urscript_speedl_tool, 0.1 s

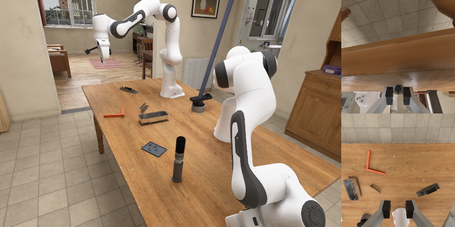R -435 301 1316, 0 100 0, -50 0 87, 24. L 304 614 441, -17 81 56, -96 0 -29, 16. Camera 630, 3 45 89, 100 -6 0

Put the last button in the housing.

speedl(in_tool([0.000, 0.000, 0.000, 0.00, 0.00, 0.00]), a=5) # right
rq_move(178) # right
speedl(in_tool([-0.009, 0.000, -0.007, -0.05, 0.26, 0.04]), a=5) # left
rq_move(211) # left
